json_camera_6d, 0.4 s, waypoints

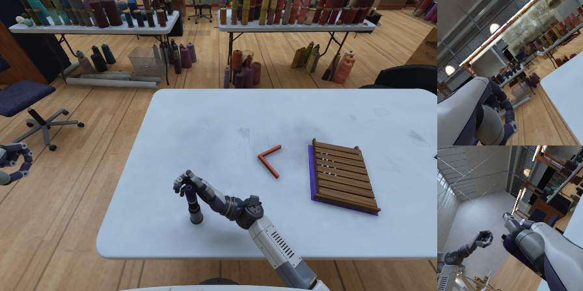R -112 148 502, -87 17 -47, -39 -82 42, 0, tips 64 96 80, 23 80 105, 5 84 111, -13 78 106, -31 68 91. L -477 43 467, 0 10 100, 0 100 -10, 0, tips 18 -41 106, 20 -52 107, 7 -45 62, -10 -43 56, -22 -42 51. Base. Head 0 49. Camera 685, 0 -65 -76
{"right": {"position": [-0.112, 0.148, 0.502], "rotation": [0.313, -0.544, -0.779, -0.386, -0.822, 0.419], "gripper": 0.000, "thumb": [0.064, 0.096, 0.080], "index": [0.023, 0.080, 0.105], "middle": [0.005, 0.084, 0.111], "ring": [-0.013, 0.078, 0.106], "little": [-0.031, 0.068, 0.091]}, "left": {"position": [-0.477, 0.043, 0.467], "rotation": [1.000, 0.000, -0.004, 0.000, 0.995, -0.096], "gripper": 0.000, "thumb": [0.018, -0.041, 0.106], "index": [0.020, -0.052, 0.107], "middle": [0.007, -0.045, 0.062], "ring": [-0.010, -0.043, 0.056], "little": [-0.022, -0.042, 0.051]}, "base": [0.000, 0.000, 0.000], "head": [0.001, 0.862]}

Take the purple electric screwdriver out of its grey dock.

{"right": {"position": [-0.108, 0.158, 0.497], "rotation": [0.315, -0.544, -0.778, -0.387, -0.822, 0.418], "gripper": 0.000, "thumb": [0.064, 0.096, 0.080], "index": [0.023, 0.081, 0.105], "middle": [0.004, 0.084, 0.111], "ring": [-0.013, 0.078, 0.106], "little": [-0.032, 0.069, 0.091]}, "left": {"position": [-0.478, 0.043, 0.467], "rotation": [1.000, 0.000, -0.003, 0.000, 0.995, -0.096], "gripper": 0.000, "thumb": [0.019, -0.046, 0.103], "index": [0.020, -0.048, 0.105], "middle": [0.007, -0.045, 0.062], "ring": [-0.010, -0.043, 0.056], "little": [-0.021, -0.041, 0.051]}, "base": [0.000, 0.000, 0.000], "head": [0.004, 0.862]}
